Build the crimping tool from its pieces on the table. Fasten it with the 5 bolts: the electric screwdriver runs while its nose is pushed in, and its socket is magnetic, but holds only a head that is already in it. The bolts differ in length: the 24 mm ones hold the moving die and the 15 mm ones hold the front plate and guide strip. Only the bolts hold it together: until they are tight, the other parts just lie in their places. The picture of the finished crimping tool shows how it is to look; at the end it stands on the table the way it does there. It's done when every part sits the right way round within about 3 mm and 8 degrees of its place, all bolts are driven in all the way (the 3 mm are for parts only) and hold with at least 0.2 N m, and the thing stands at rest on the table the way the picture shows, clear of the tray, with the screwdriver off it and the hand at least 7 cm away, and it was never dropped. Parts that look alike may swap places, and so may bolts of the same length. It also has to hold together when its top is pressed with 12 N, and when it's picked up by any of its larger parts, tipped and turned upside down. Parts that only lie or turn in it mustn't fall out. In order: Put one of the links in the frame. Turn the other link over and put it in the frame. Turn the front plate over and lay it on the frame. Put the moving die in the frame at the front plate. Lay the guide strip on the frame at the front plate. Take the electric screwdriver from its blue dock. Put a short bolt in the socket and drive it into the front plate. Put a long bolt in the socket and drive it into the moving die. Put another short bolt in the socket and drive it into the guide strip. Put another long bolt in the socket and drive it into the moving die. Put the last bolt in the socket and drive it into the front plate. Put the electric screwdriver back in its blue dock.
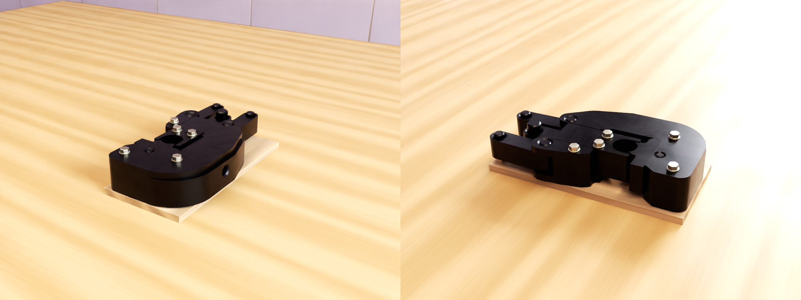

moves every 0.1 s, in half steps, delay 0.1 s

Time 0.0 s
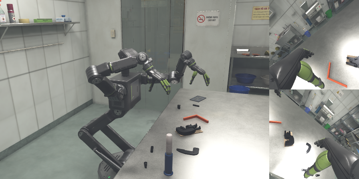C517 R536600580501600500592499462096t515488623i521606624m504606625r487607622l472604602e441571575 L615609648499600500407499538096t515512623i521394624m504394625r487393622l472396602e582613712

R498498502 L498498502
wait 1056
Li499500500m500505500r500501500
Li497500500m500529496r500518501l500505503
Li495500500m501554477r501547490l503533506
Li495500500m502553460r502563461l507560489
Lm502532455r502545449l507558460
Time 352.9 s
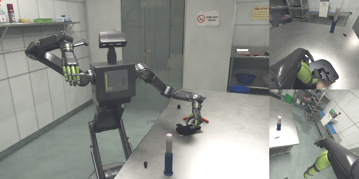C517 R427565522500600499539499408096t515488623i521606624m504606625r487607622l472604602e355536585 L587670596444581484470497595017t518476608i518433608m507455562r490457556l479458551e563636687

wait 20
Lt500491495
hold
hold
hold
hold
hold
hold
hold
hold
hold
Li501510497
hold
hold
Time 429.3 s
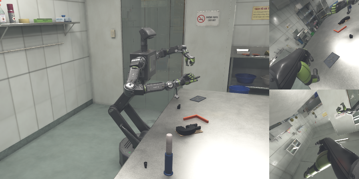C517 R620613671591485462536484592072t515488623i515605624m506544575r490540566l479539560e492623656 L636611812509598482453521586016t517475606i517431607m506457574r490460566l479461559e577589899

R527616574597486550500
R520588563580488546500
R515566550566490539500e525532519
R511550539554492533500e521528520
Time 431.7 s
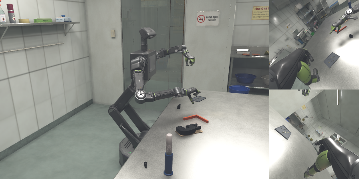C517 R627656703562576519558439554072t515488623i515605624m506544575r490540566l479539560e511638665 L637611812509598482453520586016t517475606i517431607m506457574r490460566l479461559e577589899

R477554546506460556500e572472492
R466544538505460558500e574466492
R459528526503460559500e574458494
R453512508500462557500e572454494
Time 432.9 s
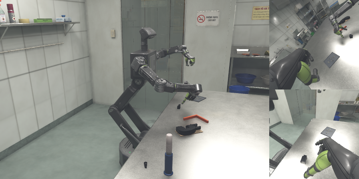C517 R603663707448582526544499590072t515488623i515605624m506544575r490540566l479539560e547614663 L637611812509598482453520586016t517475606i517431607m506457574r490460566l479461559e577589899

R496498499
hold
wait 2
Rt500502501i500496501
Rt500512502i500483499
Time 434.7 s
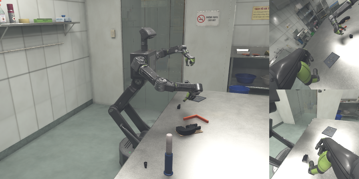C517 R603663707447581525543500590025t516519614i517573606m506544573r490540565l479539559e548614663 L637611812509598482453520586016t517475606i517431607m506457574r490460566l479461559e577589899

Rt499493492m500500502r500500502l500500502
Rl500500502
hold
Rt500499498
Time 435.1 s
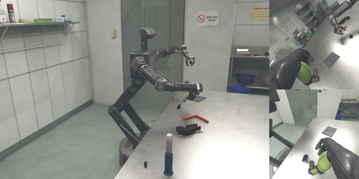C517 R603663707447581525543500590027t516517609i516576607m506543574r490540566l479539559e548614663 L637611812509598482453520586016t517475606i517431607m506457574r490460566l479461559e577589899

hold
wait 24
R496506501t500501500i500499500
R489522505t500503499i500497499m500500498r500500498l500500498
R479542509502498500500t500504499m500500497r500500497l500500497
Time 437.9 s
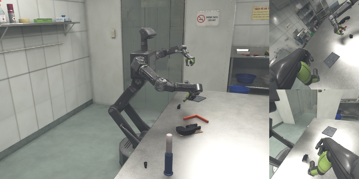C517 R602665708447581525543500590027t516518607i516576607m506544574r490540566l479539559e547615663 L637611812509598482453520586016t517475606i517431607m506457574r490460566l479461559e577589899

R472560510t500501500i500499500m500500501r500500501l500500501
R468564511m500500502r500500502l500500502
R470552511l500500502
R475534510
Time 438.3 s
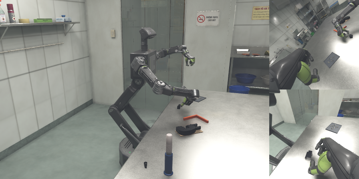C517 R597676710447581525542499591025t516519606i516575607m506544574r490540566l479539559e544620664 L637611812509598482453520586016t517475606i517431607m506457574r490460566l479461559e577589899

R481522508
R487514505e495500497
hold
hold
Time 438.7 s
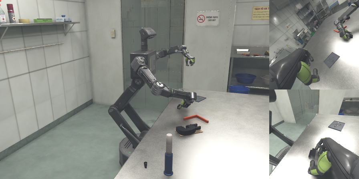C517 R593681711447581525542499591025t516519606i516575607m506544574r490540566l478539560e542622664 L637611812509598482453521586016t517475606i517431607m506457574r490460566l479461559e577589899

R498498500
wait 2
Rt501502500i500498500
Rt501505500i500495500
hold
Ri500496500
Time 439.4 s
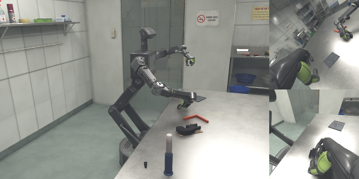C517 R593681711447581525542499591021t517522607i517572607m506544574r490540566l478539560e542622664 L637611812509598482453520586016t517475606i517431607m506457574r490460566l479461559e577589899

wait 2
Ri500498500
Rt500503499i501495499m500500498r500500498l501500498
Rt500507498i501492497m500500497r500500497l501500497
Rt501508497i502492497m500500497r500500497
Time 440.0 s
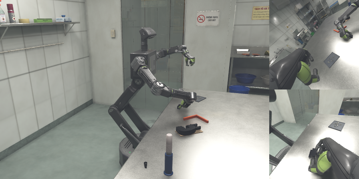C517 R593681711447581525542499591015t517525606i517567607m506544573r490540565l479539559e542622664 L637611812509598482453520586016t517475606i517431607m506457574r490460566l479461559e577589899

Rt501509497i501491497m500500497r500500497l501500497
Rm500500497r500500497
Rt501510497i502489496m500500497r500500497l501500498
Rm500500497r500500497l500500498
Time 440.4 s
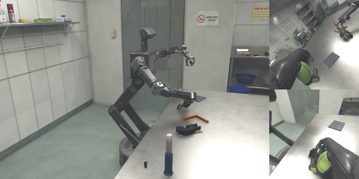C517 R593681711447581525542499591013t517527606i517566607m506544569r490540561l479539555e542622664 L637611812509598482453520586016t517475606i517431607m506457574r490460566l479461559e577589899

Rt501510496m500500497l500500498
Rm500500497r500501497l500500498
Rm500500497l500501498
Rm500500497
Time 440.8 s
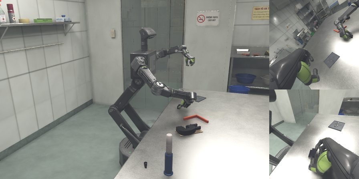C517 R593681711447581525542499591013t517527606i518566608m506544566r491540558l479539553e542622664 L637611812509598482453520586016t517475606i517431607m506457574r490460566l479461559e577589899

Rm500501498r499501499
Rl500501499
Rm500501499r499501499
Rr500501499l500501499
hold
Rr500502499l500501500
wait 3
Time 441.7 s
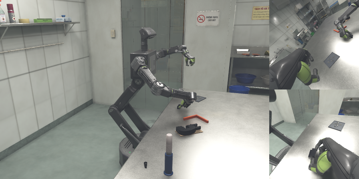C517 R593681711447581525542499591013t517527606i518566608m506545562r490543556l478542551e542622664 L637611812509598482453520586016t517475606i517431607m506457574r490460566l479461559e577589899

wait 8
R498496498
R498486498
R500470498
R500446500
R497430497498502500500
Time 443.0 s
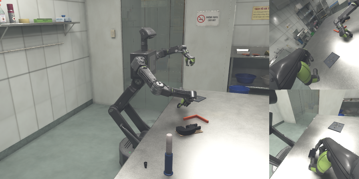C517 R594675711447581525542499591013t517527607i518566608m506545562r490543556l478542551e541620662 L637611812509598482453520586016t517475606i517431607m506457574r490460566l479461559e577589899

R496432480490510500500
R494446462480518500500
R492470453476524501500
R491490449473526500500
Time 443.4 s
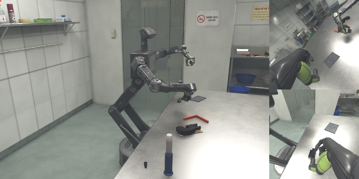C517 R593664705450584521553511584013t517527607i518566608m506545562r490543556l478542551e535612656 L637611812509598482453521586016t517475606i517431607m506457574r490460566l479461559e577589899

R493496448473526500500
R496496448473526500500e473470479
R497498449473526500500
R495496450471524500500
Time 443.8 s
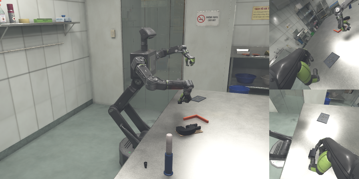C517 R592664693453587513568526568013t518527606i518566608m506545562r490543556l478542551e528606651 L637612812509598482453520586016t517475606i517431607m506457574r490460566l479461559e577589899

R493496450471524500500
R493496450473526500500
R493496450473526500500
R493496448471526500500
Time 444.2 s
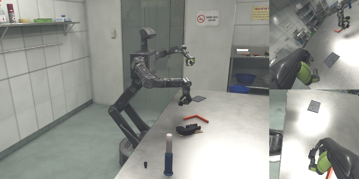C517 R591664682455589504579538548013t518527606i518566608m506545562r490543556l478542551e523602648 L637611812509598482453520586016t517475606i517431607m506457574r490460566l479461559e577589899

R492496446471526500500
R493496448471526500500
R493496450471526500500
R495496452473524500500
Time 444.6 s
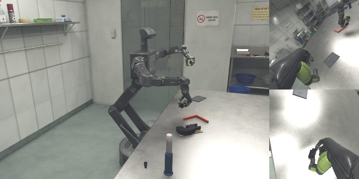C517 R590664670454589494586546522013t518527606i518566608m506545562r490543556l478542551e520599647 L637611812509598482453520586016t517475606i517431607m506457574r490460566l479461559e577589899

R495496450473524500500
R493498450471526500500e497486497
R493498450471526500500
R495496450471526500500
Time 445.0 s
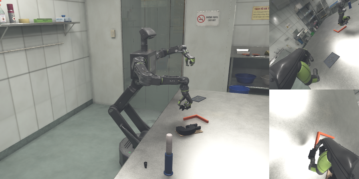C517 R589664660453587486588548499013t518527606i518566608m506545562r490543556l478542551e519598647 L637612812509598482453520586016t517475606i517431607m506457574r490460566l479461559e577589899

R495494452471526500500
R495494452471524500500
R495496450471524500500
R495498448473526500500
